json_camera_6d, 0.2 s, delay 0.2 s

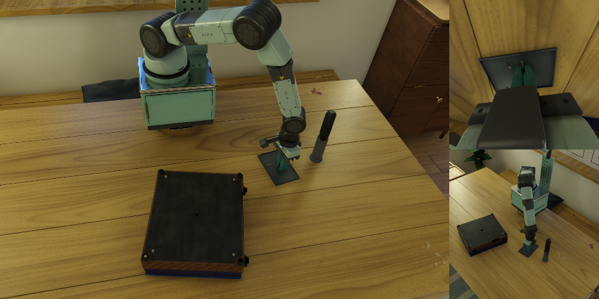R 205 57 1268, -5 68 73, 41 68 -61, 6. Camera 973, 5 -68 -73
{"arm": {"position": [0.205, 0.057, 1.268], "rotation": [0.912, -0.269, 0.309, 0.407, 0.682, -0.608], "gripper": 0.006}}

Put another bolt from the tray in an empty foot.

{"arm": {"position": [0.203, 0.069, 1.207], "rotation": [0.864, -0.175, 0.471, 0.458, 0.662, -0.593], "gripper": 0.000}}
